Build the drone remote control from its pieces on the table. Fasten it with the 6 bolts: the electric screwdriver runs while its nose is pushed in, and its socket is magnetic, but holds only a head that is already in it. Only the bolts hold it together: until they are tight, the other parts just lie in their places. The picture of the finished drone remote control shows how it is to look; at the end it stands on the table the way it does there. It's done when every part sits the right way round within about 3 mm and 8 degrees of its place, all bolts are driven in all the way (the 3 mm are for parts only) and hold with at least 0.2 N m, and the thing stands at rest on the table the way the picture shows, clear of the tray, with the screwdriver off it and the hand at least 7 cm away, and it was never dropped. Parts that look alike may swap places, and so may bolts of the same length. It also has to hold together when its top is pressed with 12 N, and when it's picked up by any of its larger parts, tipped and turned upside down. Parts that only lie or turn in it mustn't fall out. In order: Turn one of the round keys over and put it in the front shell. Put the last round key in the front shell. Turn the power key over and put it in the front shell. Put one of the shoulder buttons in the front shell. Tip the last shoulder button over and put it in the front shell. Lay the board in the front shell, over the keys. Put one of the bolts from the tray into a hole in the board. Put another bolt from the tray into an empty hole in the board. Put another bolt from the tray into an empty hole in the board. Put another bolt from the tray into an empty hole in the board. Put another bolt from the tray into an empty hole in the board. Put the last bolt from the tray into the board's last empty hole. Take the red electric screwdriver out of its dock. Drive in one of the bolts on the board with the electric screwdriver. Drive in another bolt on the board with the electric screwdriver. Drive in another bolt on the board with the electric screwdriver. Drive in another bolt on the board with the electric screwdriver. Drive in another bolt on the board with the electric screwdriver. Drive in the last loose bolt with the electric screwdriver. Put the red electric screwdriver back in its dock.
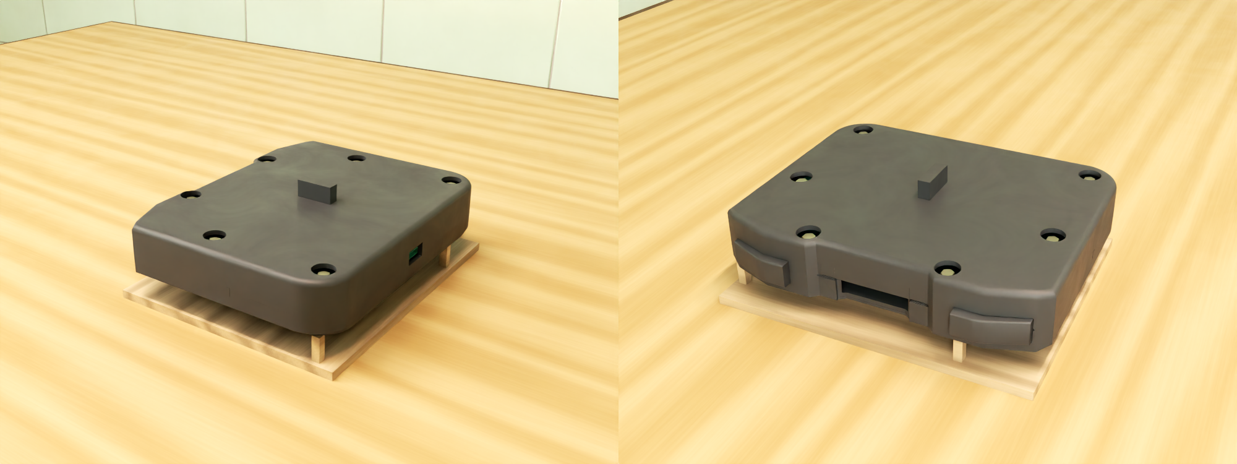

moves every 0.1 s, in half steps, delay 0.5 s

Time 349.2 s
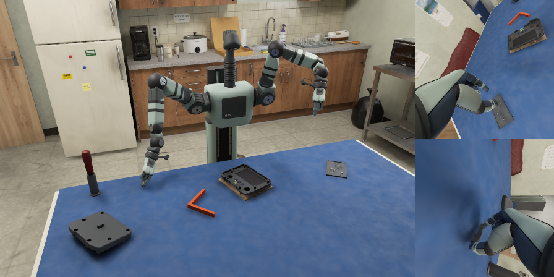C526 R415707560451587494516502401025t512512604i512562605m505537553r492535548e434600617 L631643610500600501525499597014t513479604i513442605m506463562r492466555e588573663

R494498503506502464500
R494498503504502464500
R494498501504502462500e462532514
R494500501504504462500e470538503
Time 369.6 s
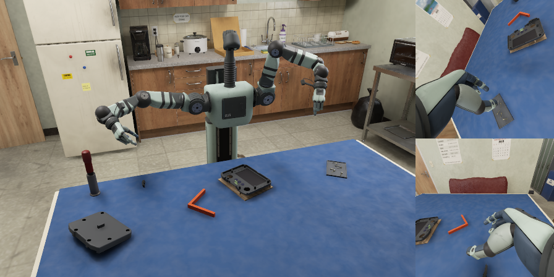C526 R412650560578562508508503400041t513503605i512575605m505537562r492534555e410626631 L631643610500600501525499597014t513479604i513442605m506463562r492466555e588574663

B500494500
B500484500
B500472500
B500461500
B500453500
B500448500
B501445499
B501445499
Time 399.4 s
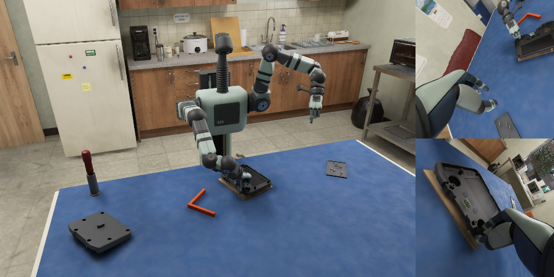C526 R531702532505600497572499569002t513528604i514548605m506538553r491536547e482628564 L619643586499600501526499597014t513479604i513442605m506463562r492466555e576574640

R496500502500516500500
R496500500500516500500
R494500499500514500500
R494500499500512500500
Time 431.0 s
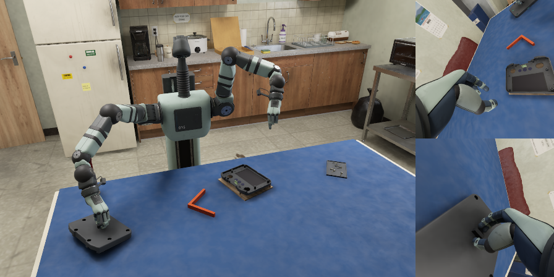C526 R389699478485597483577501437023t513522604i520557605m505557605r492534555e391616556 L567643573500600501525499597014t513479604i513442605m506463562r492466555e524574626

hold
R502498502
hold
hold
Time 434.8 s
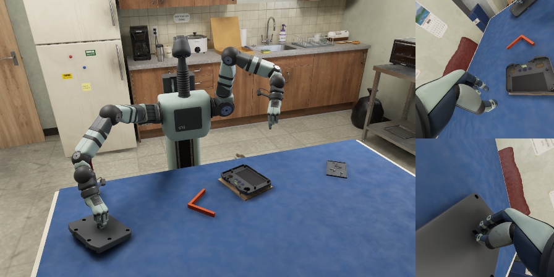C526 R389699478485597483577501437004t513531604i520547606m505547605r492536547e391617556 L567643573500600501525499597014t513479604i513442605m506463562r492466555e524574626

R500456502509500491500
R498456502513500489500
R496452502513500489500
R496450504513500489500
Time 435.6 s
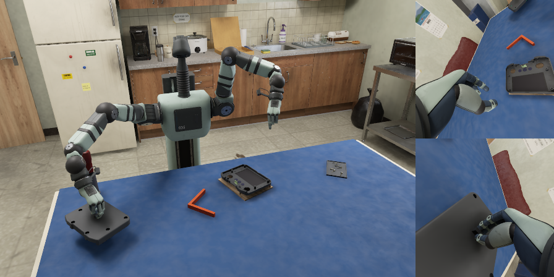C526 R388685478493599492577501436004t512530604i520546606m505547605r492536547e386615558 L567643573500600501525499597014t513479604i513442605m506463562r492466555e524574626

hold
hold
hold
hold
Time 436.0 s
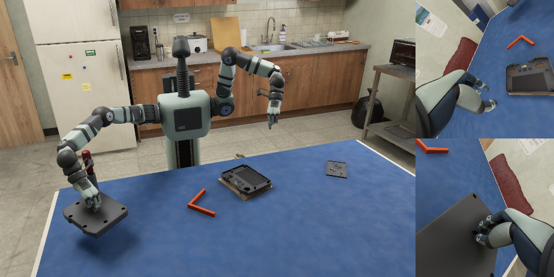C526 R387678478499600500577501437004t512530604i520546606m505547605r492536547e381620559 L567643573500600501525499597014t513479604i513442605m506463562r492466555e524574626

R502496504
hold
hold
hold
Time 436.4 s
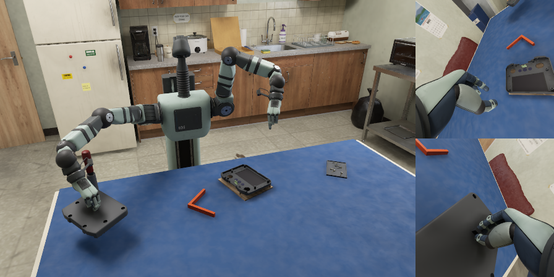C526 R387677478499600501577501436004t512531604i520546606m505547605r492536547e380621559 L567643573500600501525499597014t513479604i513442605m506463562r492466555e524574626

hold
hold
hold
hold
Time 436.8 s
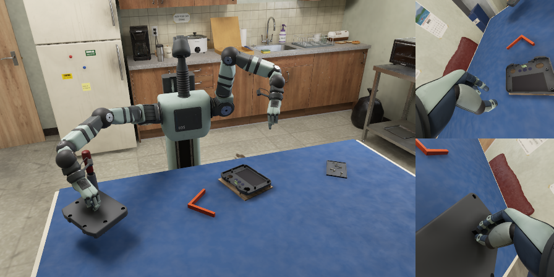C526 R387677478499600501577501437004t512531604i520546606m505547605r492536547e380621559 L567643573500600501525499597014t513479604i513442605m506463562r492466555e524574626

hold
Rm500494497
hold
B499502500
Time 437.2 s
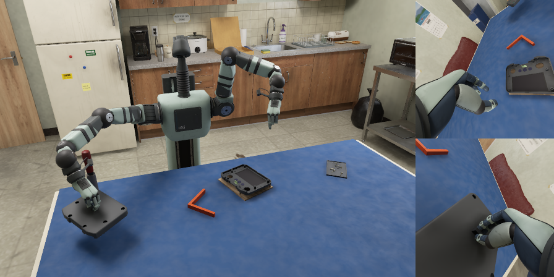C526 R387677478499600501577501437004t512530604i520546606m505547605r492536547e380621559 L567643573500600501525499597014t513479604i513442605m506463562r492466555e524574626

B497507500
Rm499494497 B493516500
B488526500
R509490509498500500500 B484535500
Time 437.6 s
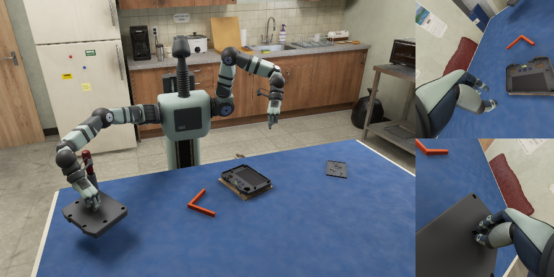C526 R387677478499600501577501437004t512530604i520546606m506547605r492536547e380621559 L567643573500600501525499597014t513479604i513442605m506463562r492466555e524574626

B481541500
B478548500
B476552500
B474556500
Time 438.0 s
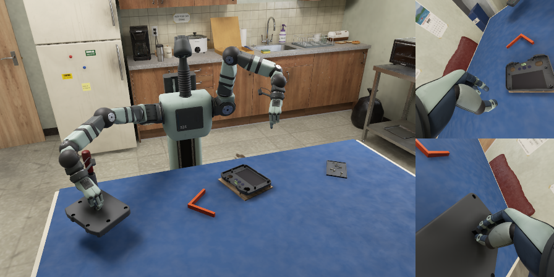C526 R391678480500600501577501436004t512530604i520546606m506547605r492536547e383621561 L570643575500600501525499597014t513479604i513442605m506463562r492466555e527574628

Rt502510497 B473559500
B472561500
B472561500
B473559500
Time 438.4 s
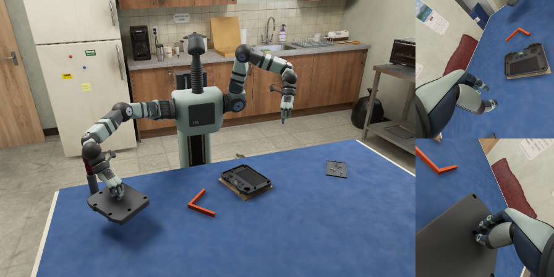C526 R408677494500600500577500436004t512530604i520546606m506547605r492536547e399621574 L588643590500600501525499597014t513479604i513442605m506463562r492466555e543574641

B474556500
B476551500
B479546500
B482540500
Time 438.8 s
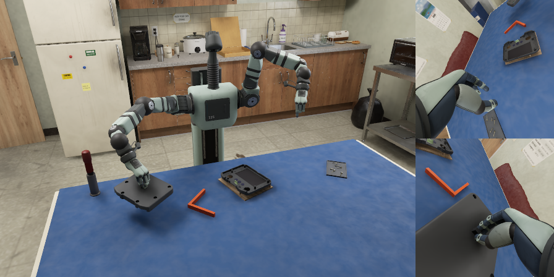C526 R430677513500600500577500436004t513530604i520546606m506547605r492536547e420621592 L610643608500600501525499597014t513479604i513442605m506463562r492466555e564574659

B486532500
B489524500
B493514500
B497505500
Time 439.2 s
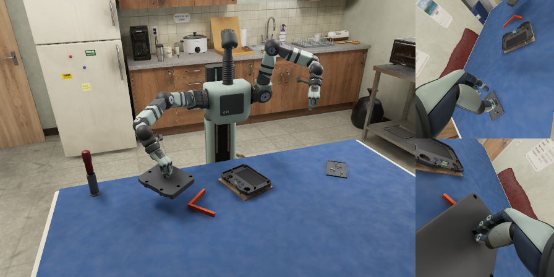C526 R451677530500600500577500436004t513530604i520546606m506547605r492536547e441621609 L631643625500600501525499597014t513479604i513442605m506463562r492466555e585574676

hold
hold
hold
R503492506
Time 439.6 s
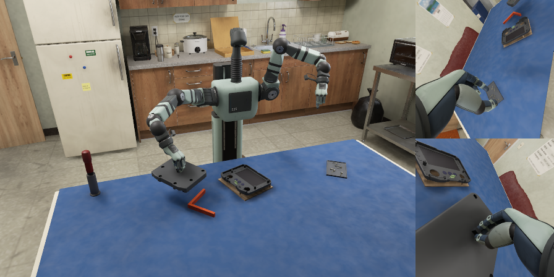C526 R462677539500600500577500436004t513530604i520546606m506547605r492536547e454622619 L642643634499600501525500597014t513479604i513442605m506463562r492466555e598574686

Ri499495498
hold
hold
hold
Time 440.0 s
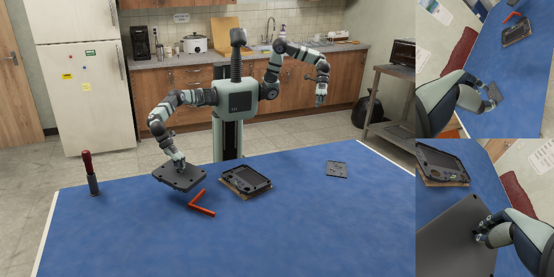C526 R462678539500600500577500436004t513530604i520546606m506547605r492536547e455622620 L641643634500600501525499597014t513479604i513442605m506463562r492466555e599574687

hold
hold
hold
hold
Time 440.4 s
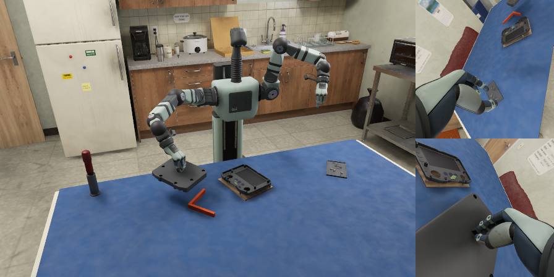C526 R462677539500600500577500436004t513530604i521546605m506547605r492536547e455621620 L642643634500600501525499597014t513479604i513442605m506463562r492466555e599574688

Rt501511496
hold
hold
hold
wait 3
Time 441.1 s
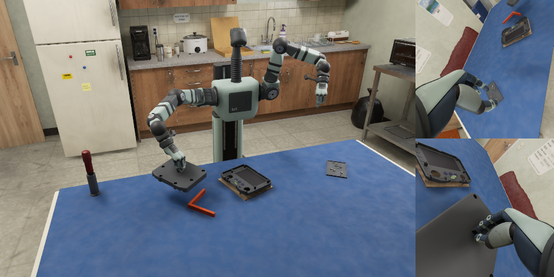C526 R462677539500600500577500436004t513530604i521546605m506547605r492536547e455621620 L642643634500600501525499597014t513479604i513442605m506463562r492466555e599574688

hold
hold
hold
hold
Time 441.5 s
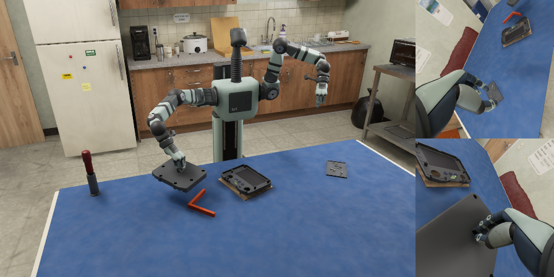C526 R462677539500600500577500436004t513531604i521546606m506547605r492536547e455621620 L642643634500600501525499597014t513479604i513442605m506463562r492466555e599574688

hold
R508494505500502500500 L498500498t500497500i500503500
R521490508500504500500 L489502487498504502500t500495499i500504499
R537486512500508500500 L479506472496508502500t501491498i501509498m500500498r500500498
R555482516500512502500 L470512457494510501500t501488497i502511497m500500497
R568480519500516502500 L461514444494514501500r500500497
R580480522500518500500 L456516435492516503500m500500497
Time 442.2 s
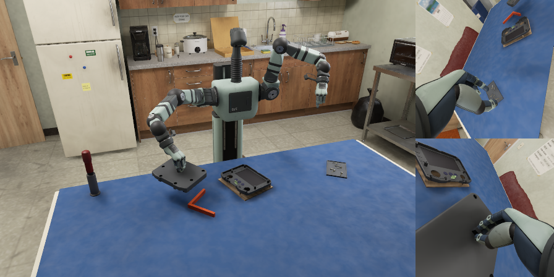C526 R462677539500600500577500436004t513530604i521546606m506547605r492536547e455621620 L642643634500600501525499597014t513479604i513442605m506463562r492466555e599574688

R586484525498520500500 L451516429492516503500t499508502i498492502m500500502r500500502
R586488525500520502500 L449516429492516503500t499510503i498491503m500500502r500500503
R586496523500518502500 L449518429492516503500m499499503
R586504523500516500500 L447522426491514505500m499500502
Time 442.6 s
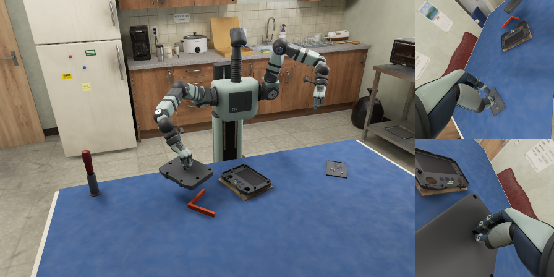C526 R471675541500600500572501431003t513531604i521546605m506547605r492536547e461611622 L636645626499600498532502595000t513469602i514452603m506463560r492466553e599574685

R576514522500512500500 L449522427491514505500
R556522520 L449522427492516503500
R537526516500502500500 L447522426492516503500
R517524508 L445522428493514505500
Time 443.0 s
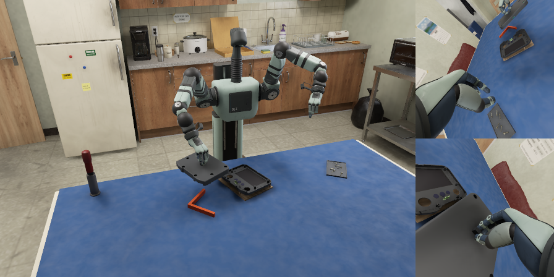C526 R490673546499600500561501421003t513531604i521546605m506547605r492536547e477597626 L625649609496600493543508590006t513473604i513447605m506463561r492466555e599578677

R506516503 L447524428493512505500
L451526429494512503500
R502498504 L451528431494512503500
L448528433494512503500
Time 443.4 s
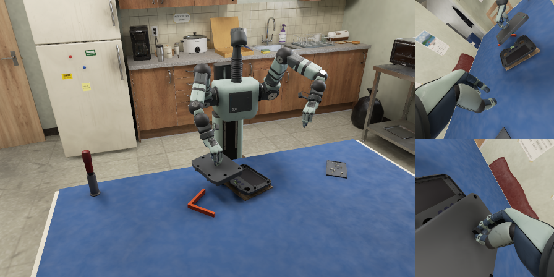C526 R505677550499600500555501417003t513531604i521546605m506547605r492536547e489593629 L613654592492599488553515583009t513476605i513446605m505464562r492466555e600583668

L448532433494510503500
L452538435496508504500
R500496502 L459544444496506504500
L472546455
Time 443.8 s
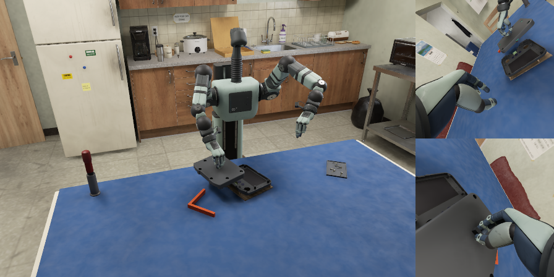C526 R506681550499600500555501416003t513531604i521546605m506547605r492536547e491594628 L601660575487598485561519577009t513476605i513446605m505464562r492466555e602592657

L481540470
L487528485
L493518493
hold
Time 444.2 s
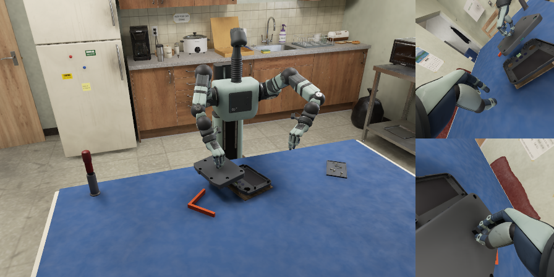C526 R506681550499600500555501416003t513531604i521546605m506547605r492536547e491594628 L590668560484597483566523572009t513476605i513446605m505464562r492466555e604606647

hold
hold
hold
hold
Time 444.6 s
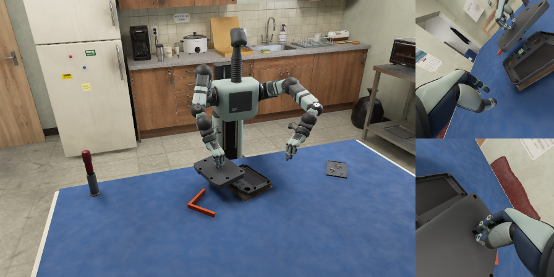C526 R506681550499600500555501416003t513531604i521546605m506547605r492536547e491594628 L586676553483597483566524571009t513476605i513446605m505464562r492466555e605617642

hold
hold
hold
hold
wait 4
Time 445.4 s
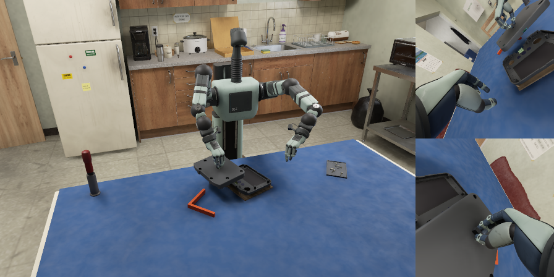C526 R506681550499600500555501416003t513531604i521546605m506547605r492536547e491594628 L586677552483597482566524571009t513476605i513446605m505464562r492466555e605618641

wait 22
R504496502
R516498506498500500500
R529498509496502502500
R545498513496502502500
R557498516496500502500
R561500516494500501500
R561502516494502501500
R560500518494502499500
R560500518494502499500
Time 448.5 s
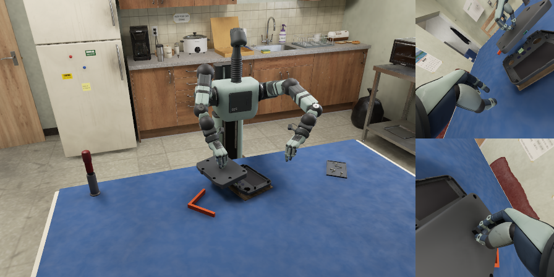C526 R510681551499600499554499416003t513531604i521546605m506547605r492536547e493593628 L586677552483597482566524571009t513476605i513446605m505464562r492466555e605618641

R559500516494502501500
R555500516494500501500
R541504510496500500500
R525510507
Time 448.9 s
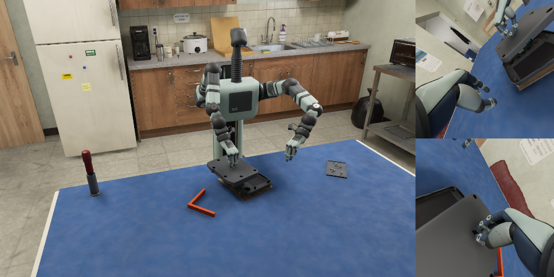C526 R524682554498600495554497416003t513531604i521546605m506547605r492536547e502592631 L586677552483597482566524571009t513476605i513446605m505464562r492466555e605618641

R514516505498500500500
R506518505
R502518504
R500514502
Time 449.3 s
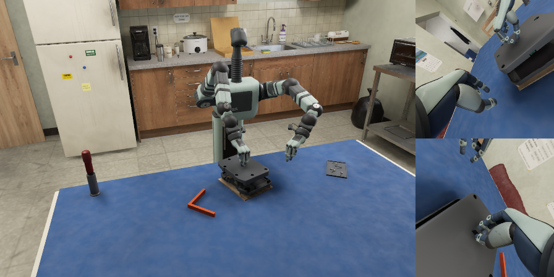C526 R536683556497600490553493416003t513531604i521546605m506547605r492536547e511592635 L587677553483597482566525571009t513476605i513446605m505464562r492466555e605618641

R500506502
hold
hold
hold
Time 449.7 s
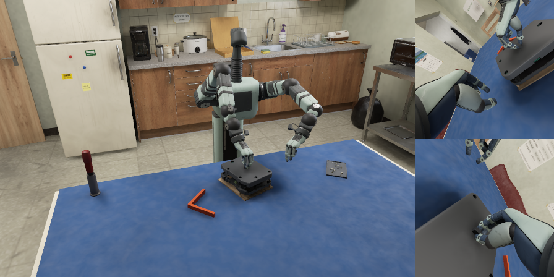C526 R539687557498599490553492415003t513531604i521546605m506547605r492536547e514594634 L586677552483597482566525571009t513476605i513446605m505464562r492466555e605618641

hold
Rt502510497
hold
hold
